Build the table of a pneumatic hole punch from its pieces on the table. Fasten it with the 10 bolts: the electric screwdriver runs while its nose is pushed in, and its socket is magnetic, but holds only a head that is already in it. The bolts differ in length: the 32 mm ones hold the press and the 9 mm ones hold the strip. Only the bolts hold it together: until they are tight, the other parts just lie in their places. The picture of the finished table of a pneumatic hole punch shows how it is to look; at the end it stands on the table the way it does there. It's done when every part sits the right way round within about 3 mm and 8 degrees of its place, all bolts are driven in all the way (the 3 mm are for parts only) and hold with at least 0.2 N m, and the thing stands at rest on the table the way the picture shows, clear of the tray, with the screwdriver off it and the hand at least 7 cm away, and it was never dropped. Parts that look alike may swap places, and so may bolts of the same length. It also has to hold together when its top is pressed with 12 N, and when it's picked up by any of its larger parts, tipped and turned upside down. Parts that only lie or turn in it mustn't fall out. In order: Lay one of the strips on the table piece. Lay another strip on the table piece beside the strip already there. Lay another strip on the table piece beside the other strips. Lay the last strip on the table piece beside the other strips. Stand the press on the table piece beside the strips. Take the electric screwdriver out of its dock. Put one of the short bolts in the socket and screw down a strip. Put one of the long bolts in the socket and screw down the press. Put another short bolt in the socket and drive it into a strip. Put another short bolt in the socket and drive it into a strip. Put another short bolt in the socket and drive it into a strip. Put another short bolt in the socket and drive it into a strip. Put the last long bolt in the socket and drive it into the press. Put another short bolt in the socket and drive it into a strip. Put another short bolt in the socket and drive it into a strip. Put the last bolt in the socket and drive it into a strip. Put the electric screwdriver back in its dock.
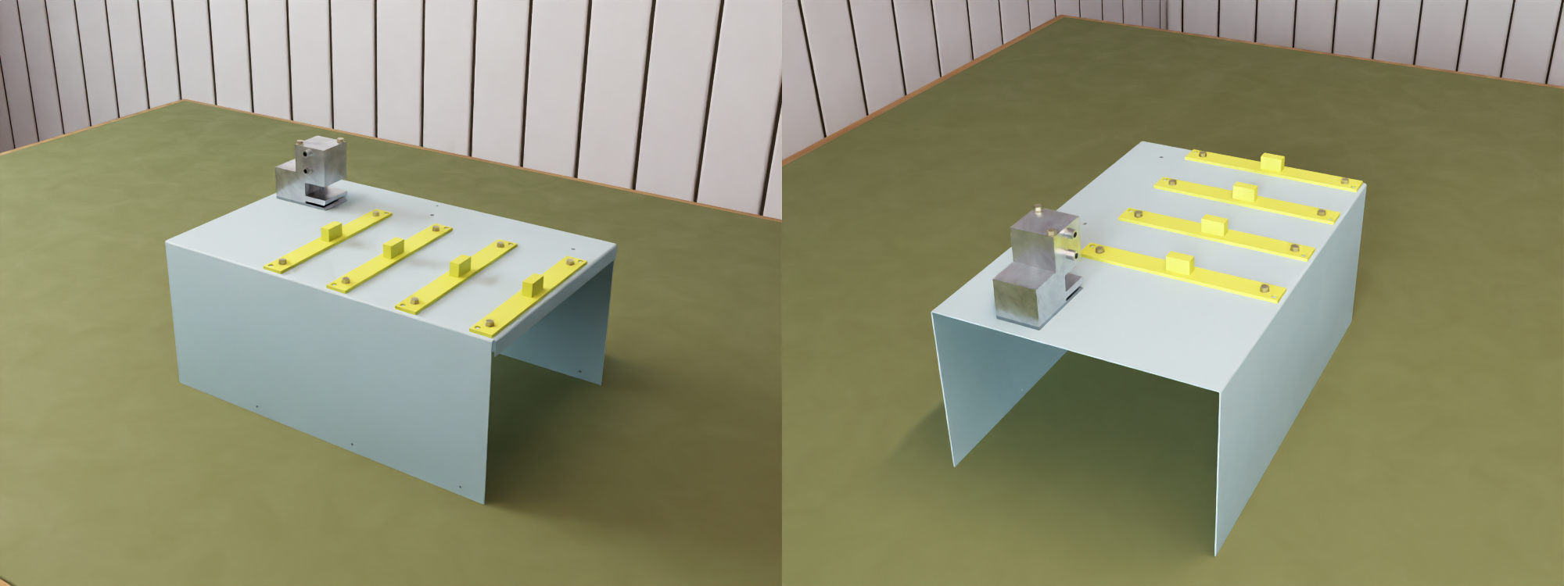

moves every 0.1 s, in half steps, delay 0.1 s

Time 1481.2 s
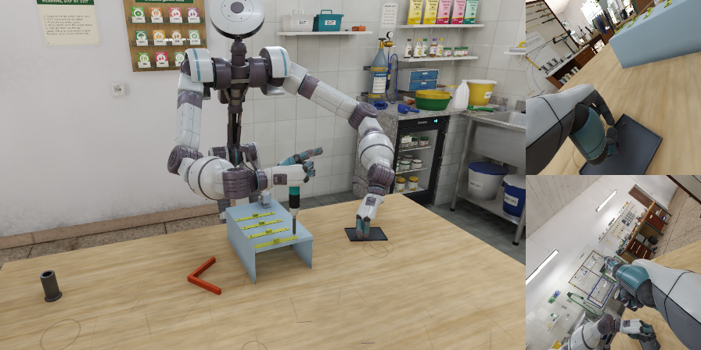C522 R538592516560500580580498440000t584618598i532548580m507549583e423613583 L596680551494600495542507590000t524455633i527428635m509446593e622591682

R500504500
R500504500
R500504500
R500502500
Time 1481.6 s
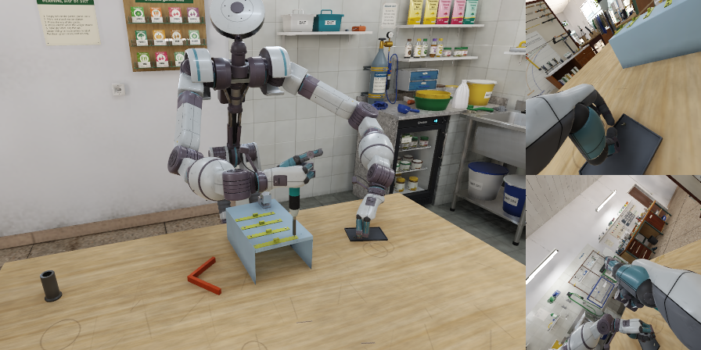C522 R538593516560500580580498440000t584618598i532548580m507549583e423613583 L596680551494600495542507590000t524455633i527428635m509446593e622591682

R500502500
hold
hold
hold
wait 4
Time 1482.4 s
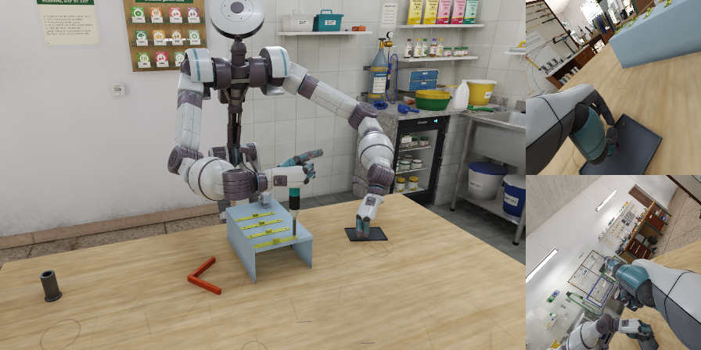C522 R538593516560501580580499440000t584618598i532548580m507549583e423613583 L596680551494600495542507590000t524455633i527428635m509446593e622591682

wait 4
R500498500
R500496500
R500492500
R500490500
R500490502
hold
hold
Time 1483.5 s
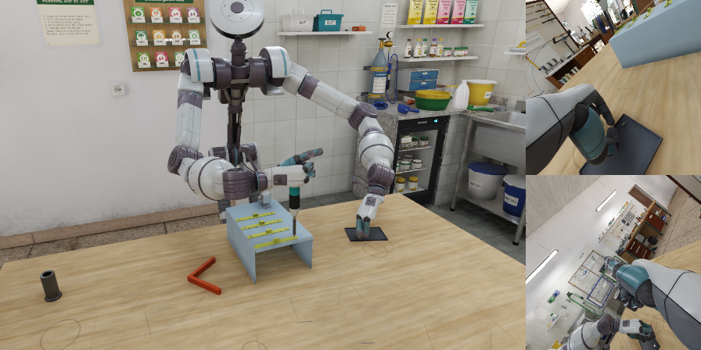C522 R538592516560501580580498440000t584618598i532548580m507549583e423613583 L596680550494600495542507590000t524455633i527428635m509446593e622591682

R500498500
hold
hold
hold
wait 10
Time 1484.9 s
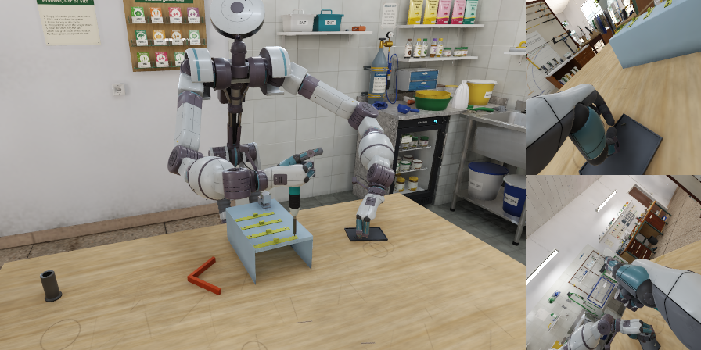C522 R538592516560500580580498440000t584618598i532548580m507549583e423613583 L596680551494600495542507590000t524455633i527428635m509446593e622591682

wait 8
R498500500
R498502500
R498504502
R500504502
R500504500
hold
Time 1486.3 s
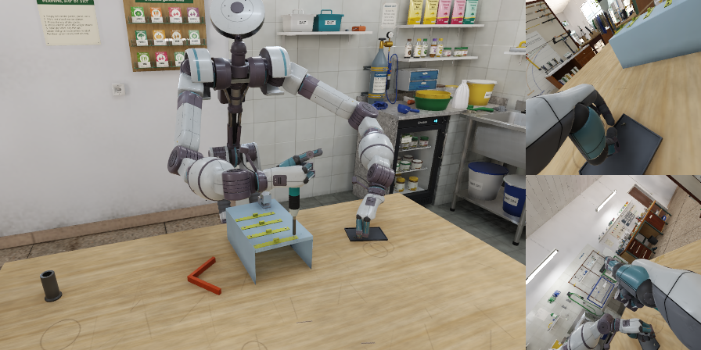C522 R538593517560500580580498440000t584618598i532548580m507549583e423614583 L596680551494600495542507590000t524455633i527428635m509446593e622591682

R500502500
R500502500
hold
hold
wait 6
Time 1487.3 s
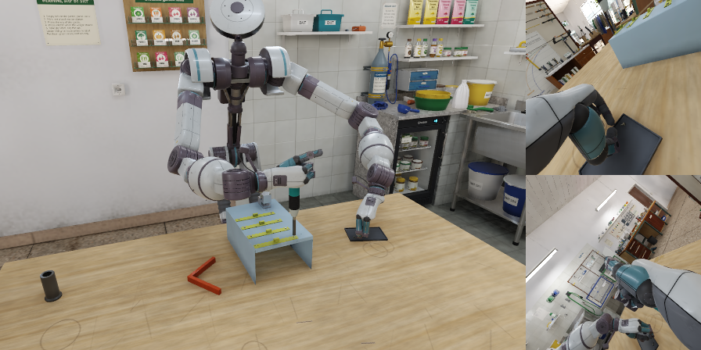C522 R538593516560501580580499440000t584618598i533548580m507549583e423613583 L596680551494600495542507590000t524455633i527428635m509446593e622591682

R500500498
R500498498
R500496500
R500494500
R500490500
R500488500
hold
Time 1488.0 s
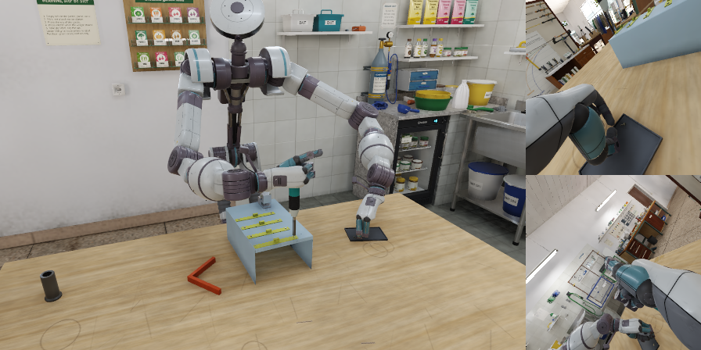C522 R538592516560501580580499440000t584618598i532548580m507549583e423613583 L596680550494600495542507590000t524455633i527428635m509446593e622591682

hold
hold
hold
hold
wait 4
